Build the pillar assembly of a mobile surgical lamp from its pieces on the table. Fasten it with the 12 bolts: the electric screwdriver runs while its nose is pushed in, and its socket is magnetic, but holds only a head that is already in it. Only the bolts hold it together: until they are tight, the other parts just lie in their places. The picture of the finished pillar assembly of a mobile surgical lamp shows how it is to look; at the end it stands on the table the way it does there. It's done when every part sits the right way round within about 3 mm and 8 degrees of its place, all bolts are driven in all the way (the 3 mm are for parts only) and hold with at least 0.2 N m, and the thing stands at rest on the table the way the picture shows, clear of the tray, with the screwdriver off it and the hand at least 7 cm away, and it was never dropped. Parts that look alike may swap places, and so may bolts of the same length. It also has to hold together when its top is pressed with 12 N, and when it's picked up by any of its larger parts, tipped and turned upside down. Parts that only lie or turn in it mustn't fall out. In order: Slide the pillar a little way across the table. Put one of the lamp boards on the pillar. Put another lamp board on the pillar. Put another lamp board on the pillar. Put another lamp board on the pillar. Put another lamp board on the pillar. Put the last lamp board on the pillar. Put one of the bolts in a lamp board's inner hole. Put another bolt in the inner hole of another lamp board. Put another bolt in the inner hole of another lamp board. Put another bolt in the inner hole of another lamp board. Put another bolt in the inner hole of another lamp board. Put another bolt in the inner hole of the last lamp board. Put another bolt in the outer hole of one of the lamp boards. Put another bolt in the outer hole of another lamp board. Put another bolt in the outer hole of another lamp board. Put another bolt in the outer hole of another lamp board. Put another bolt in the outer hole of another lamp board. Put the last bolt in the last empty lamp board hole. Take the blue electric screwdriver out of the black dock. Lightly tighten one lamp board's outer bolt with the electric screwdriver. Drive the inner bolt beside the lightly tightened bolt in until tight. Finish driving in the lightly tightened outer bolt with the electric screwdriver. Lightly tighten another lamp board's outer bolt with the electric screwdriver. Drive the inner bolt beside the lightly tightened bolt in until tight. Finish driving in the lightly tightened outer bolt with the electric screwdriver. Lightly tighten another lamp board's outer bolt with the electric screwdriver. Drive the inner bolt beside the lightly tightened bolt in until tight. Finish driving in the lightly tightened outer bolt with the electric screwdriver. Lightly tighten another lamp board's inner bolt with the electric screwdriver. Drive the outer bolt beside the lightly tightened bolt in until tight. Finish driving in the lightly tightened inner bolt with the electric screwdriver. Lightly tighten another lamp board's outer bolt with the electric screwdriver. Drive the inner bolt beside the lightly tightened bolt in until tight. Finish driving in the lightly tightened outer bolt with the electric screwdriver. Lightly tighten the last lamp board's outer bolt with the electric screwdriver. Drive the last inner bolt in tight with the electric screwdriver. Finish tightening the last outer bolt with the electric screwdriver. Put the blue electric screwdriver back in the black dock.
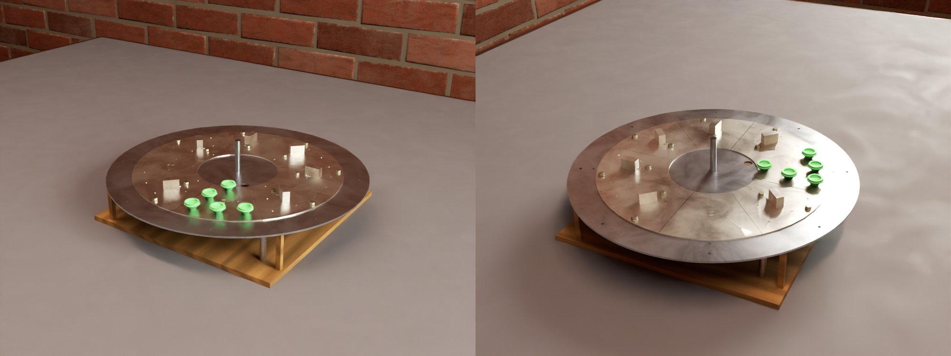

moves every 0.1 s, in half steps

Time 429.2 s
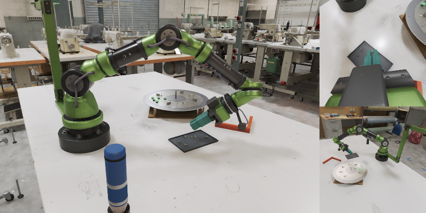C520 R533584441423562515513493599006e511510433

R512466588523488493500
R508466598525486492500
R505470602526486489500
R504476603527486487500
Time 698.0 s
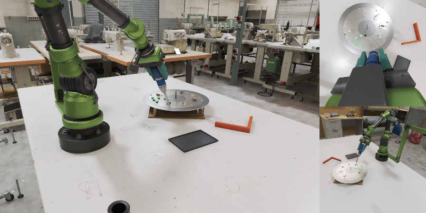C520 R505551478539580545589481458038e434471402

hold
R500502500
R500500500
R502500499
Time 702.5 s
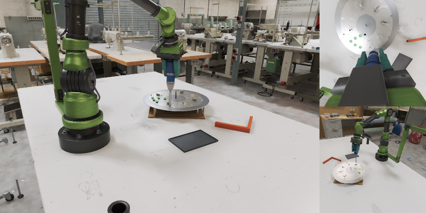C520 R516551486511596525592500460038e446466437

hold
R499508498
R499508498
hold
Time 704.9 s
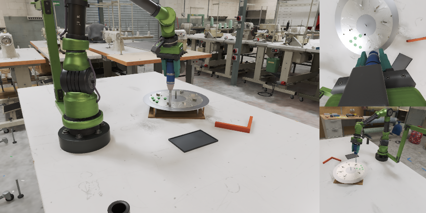C520 R516551486511596525592500460038e446466437

hold
hold
hold
hold
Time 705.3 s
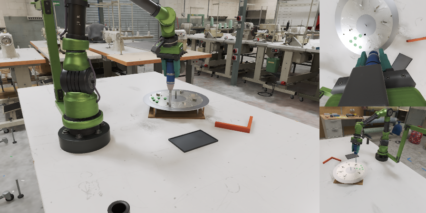C520 R516551486511596525592500460038e446466437

hold
hold
hold
hold
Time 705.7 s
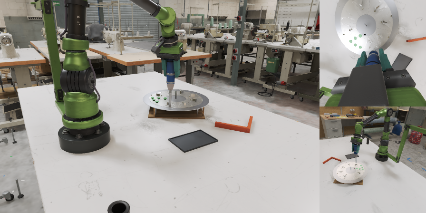C520 R516551486511596525592500460038e446466437

hold
hold
hold
R502496499
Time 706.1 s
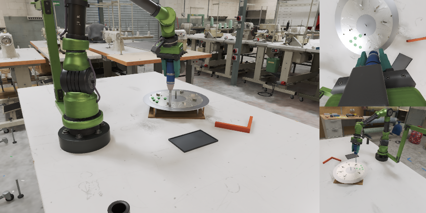C520 R516551486511596525592500460038e446466437

hold
R502494499
R502492499
hold
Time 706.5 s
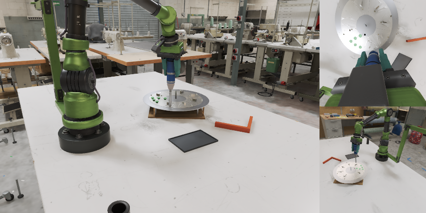C520 R516550486511596525592500460038e446466437

R500496500
R499498503
R501498502
R502498499
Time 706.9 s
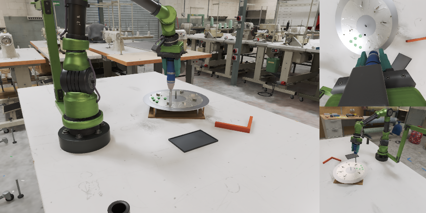C520 R516550486511596525592500460038e446466437

hold
R498498501
hold
R500498500
hold
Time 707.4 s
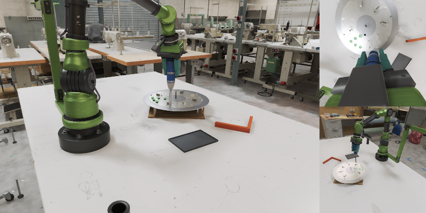C520 R516550486511596525592500460038e446466437

R501496497
R499494498
hold
hold
hold
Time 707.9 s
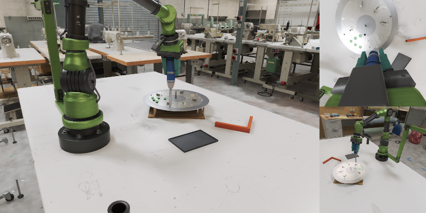C520 R516549486511596525592500460038e446465436

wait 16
R501492502
R500486504
R494486521
R490488538
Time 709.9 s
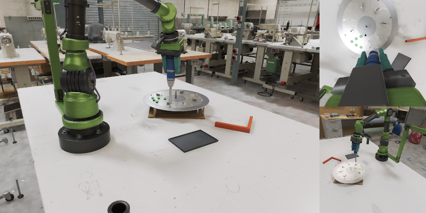C520 R516547488511596525592500460038e446465436

R487494551
R489500554
R491502540
R494500521
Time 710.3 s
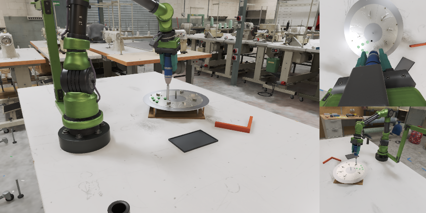C520 R514547498511596525592500460038e446466443

R497500508
hold
R500498500
hold
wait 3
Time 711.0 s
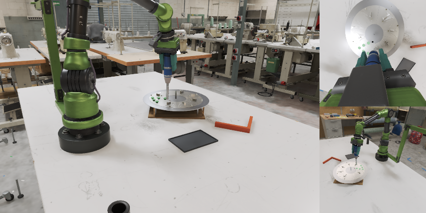C520 R513547499511596525592500460038e446466443

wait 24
R498500501499500498500
R494500501498500492500
R486500503496500487500
R479500503494500478500
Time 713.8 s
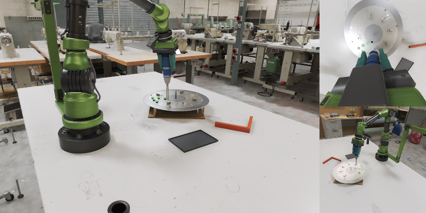C520 R512547499516596523592494460038e445466440

R474502506492500470500
R473506509491500469500
R476510510492500470500
R481510507495500476500e491500495
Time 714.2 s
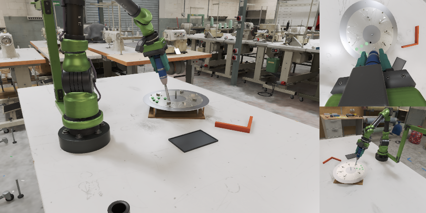C520 R506549501538591517588471462038e445465432

R484510503496500482500
R493508499
R495504503
R498502501500500500500
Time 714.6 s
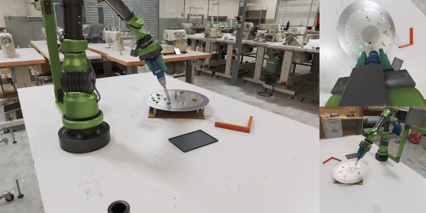C520 R504551502545588516585464462038e443465433

hold
hold
R499498498
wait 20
R501498502
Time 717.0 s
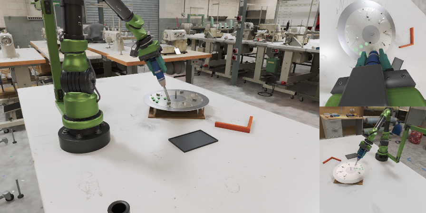C520 R504551501545588516585464462038e443465432

R502498504
hold
hold
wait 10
R500502500
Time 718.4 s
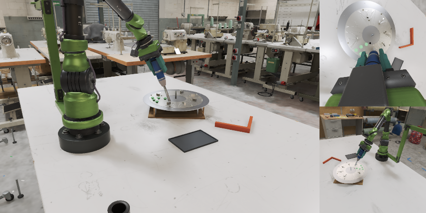C520 R504551502545588516585464462038e443465433

R500506500
R499506498
hold
hold
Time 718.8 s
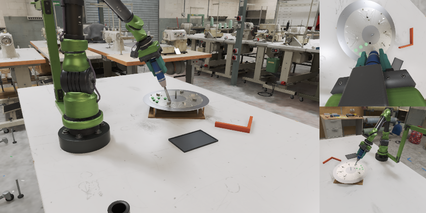C520 R504552502546588516585463462038e443465433

hold
hold
hold
hold
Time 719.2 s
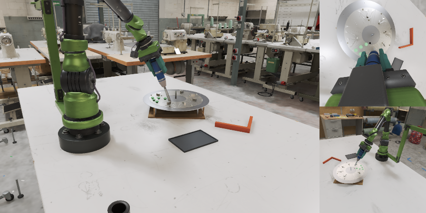C520 R504552502546588516585463462038e443465433

hold
hold
hold
hold
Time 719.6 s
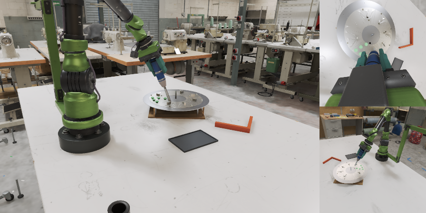C520 R504552502546588516585463462038e443465433

hold
hold
hold
hold
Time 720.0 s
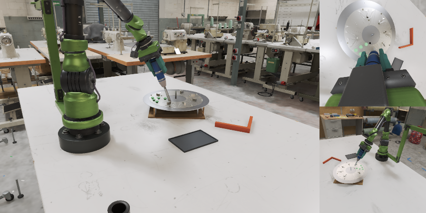C520 R504552502546588516585463462038e443465433

R498500501
hold
R501500502
R503500501
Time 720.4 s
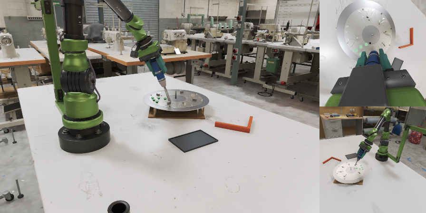C520 R504552502545588515585463462038e443465434

R503500501
R504498500
R513496498504500509500
R520492495506500517500
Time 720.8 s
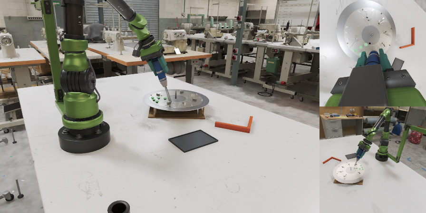C520 R506552501541590516586468462038e444465434

R523492493505500520500
R523494493505500520500
R523494493505500520500
R523496493504500518500
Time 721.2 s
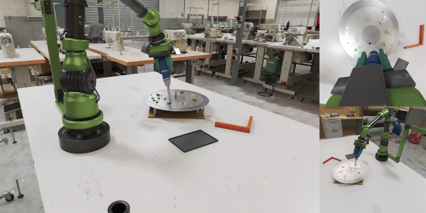C520 R511550500527594521590483461038e445465437

R523496493504500518500
R522496491504500518500
R523498493504500518500
R522498496505500515500
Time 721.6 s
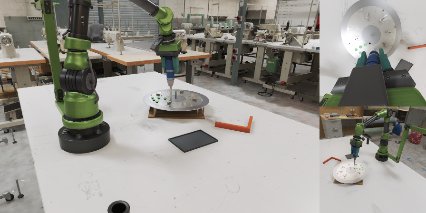C520 R516550499513596524592498460038e448466443

R514498497504500509500
R504498500501500502500
R498498501
R496498500
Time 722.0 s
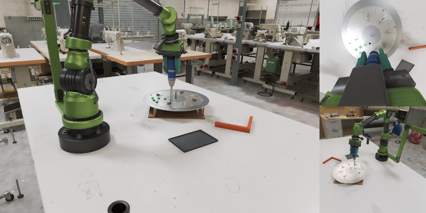C520 R517550499511596525592500460038e449467445

hold
R497498499
hold
R500500500
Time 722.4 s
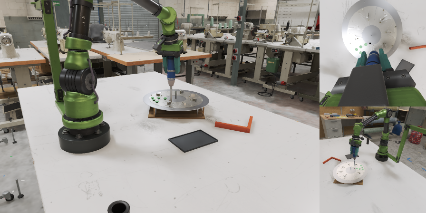C520 R517550499511596525592500460038e449467445

hold
hold
hold
hold
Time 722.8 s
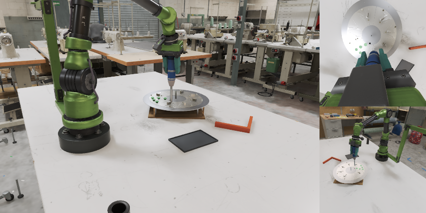C520 R517550499511596525592500460038e449467445

hold
hold
hold
hold
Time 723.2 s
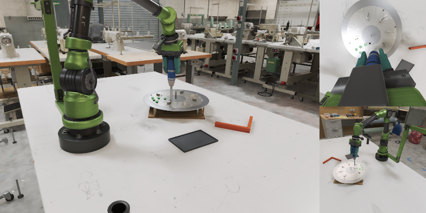C520 R517550499511596525592500460038e449467445

hold
hold
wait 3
R498498501
hold
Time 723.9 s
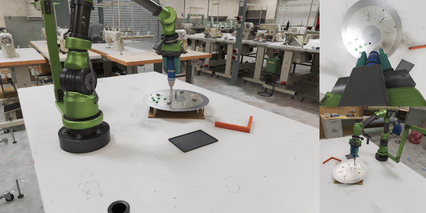C520 R517550499511596525592500460038e449467445

R498498501
hold
R500502500
R500504500
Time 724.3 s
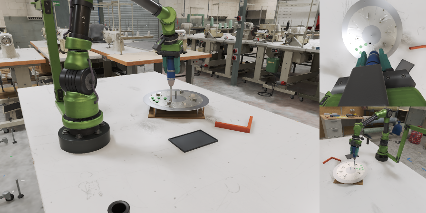C520 R517550499511596525592500460038e449467445

R500508500
R498510501
R497510499
R497510499
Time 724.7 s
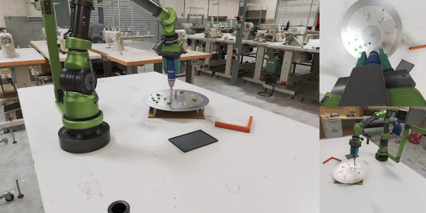C520 R517551499512596525592499460038e449467445

hold
hold
hold
hold
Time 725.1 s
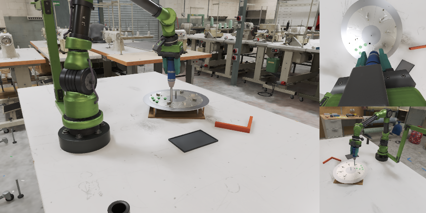C520 R517551498512596525592499460038e449467445

hold
hold
hold
hold
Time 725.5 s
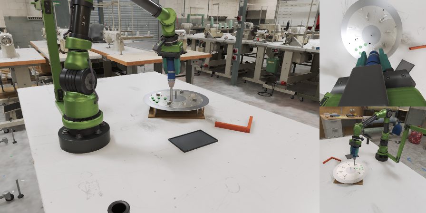C520 R517551498512596525592499460038e449467445

hold
hold
hold
hold
